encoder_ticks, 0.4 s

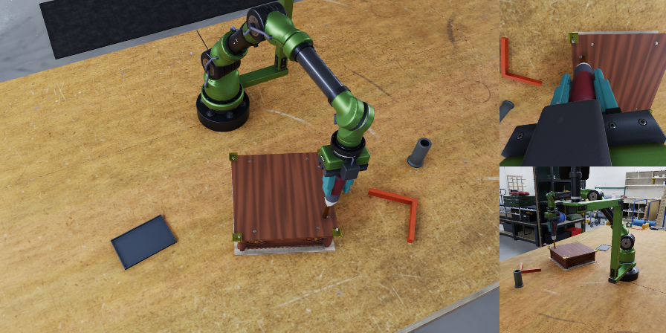R joints -16 33 -10 65 -26 93 -9, 514 76 230, 9 -5 -99, -19 -98 4, 33. Camera 943 -341 1097, -53 24 -81, 41 91 1
1868,2423,1936,2788,1753,3103,1944,33

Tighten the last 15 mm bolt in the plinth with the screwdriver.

1874,2421,1943,2802,1777,3073,1951,23
